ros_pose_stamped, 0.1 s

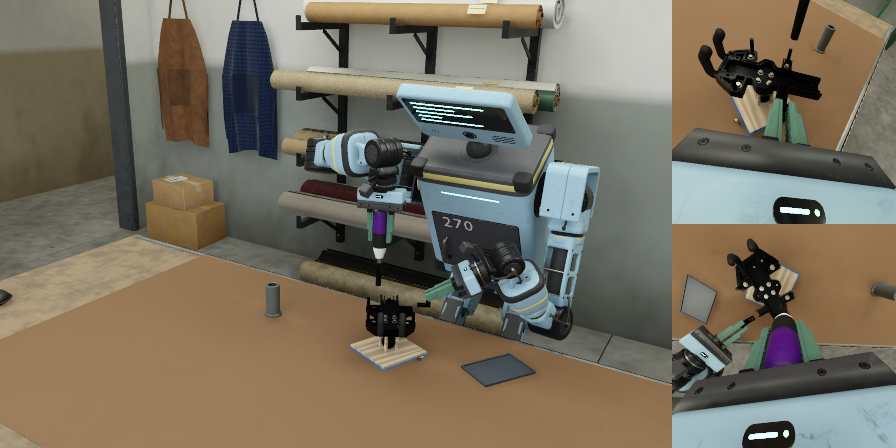R 520 -89 288, 2 1 -100, 26 -97 0, 34. L 454 24 137, 45 -76 -48, -86 -51 -1, 7. Base. Camera 1863 639 822, -80 -51 -31, -54 84 2
right_pose: {position: {x: 0.5200, y: -0.0889, z: 0.2879}, orientation: {x: -0.991, y: -0.131, z: -0.012, w: 0.002}}
right_gripper: {position: 0.0340}
left_pose: {position: {x: 0.4542, y: 0.0245, z: 0.1371}, orientation: {x: 0.745, y: -0.428, z: 0.446, w: 0.253}}
left_gripper: {position: 0.0065}
base: {forward: 0.0000, left: 0.0000, turn_left: 0.000}

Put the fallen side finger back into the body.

right_pose: {position: {x: 0.5200, y: -0.0890, z: 0.2889}, orientation: {x: -0.991, y: -0.131, z: -0.012, w: 0.003}}
right_gripper: {position: 0.0002}
left_pose: {position: {x: 0.4636, y: 0.0094, z: 0.1439}, orientation: {x: 0.742, y: -0.432, z: 0.444, w: 0.255}}
left_gripper: {position: 0.0000}
base: {forward: 0.0000, left: -0.0001, turn_left: 0.000}
